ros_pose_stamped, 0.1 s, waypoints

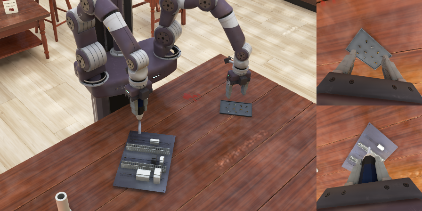R 350 -130 211, 0 0 -100, -10 100 0, 33. L 351 379 81, 0 -2 -100, 21 98 -2, 68. Base. Camera 1397 -709 1218, -65 41 -64, 53 85 1
right_pose: {position: {x: 0.3504, y: -0.1304, z: 0.2111}, orientation: {x: -0.050, y: 0.999, z: -0.001, w: 0.002}}
right_gripper: {position: 0.0325}
left_pose: {position: {x: 0.3514, y: 0.3787, z: 0.0811}, orientation: {x: -0.103, y: -0.995, z: 0.008, w: 0.001}}
left_gripper: {position: 0.0682}
base: {forward: 0.0000, left: 0.0000, turn_left: 0.000}

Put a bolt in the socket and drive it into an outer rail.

right_pose: {position: {x: 0.3505, y: -0.1309, z: 0.2120}, orientation: {x: -0.056, y: 0.998, z: -0.001, w: 0.002}}
right_gripper: {position: 0.0004}
left_pose: {position: {x: 0.3547, y: 0.3792, z: 0.0793}, orientation: {x: -0.151, y: -0.989, z: 0.009, w: 0.001}}
left_gripper: {position: 0.0622}
base: {forward: 0.0000, left: 0.0005, turn_left: -0.001}
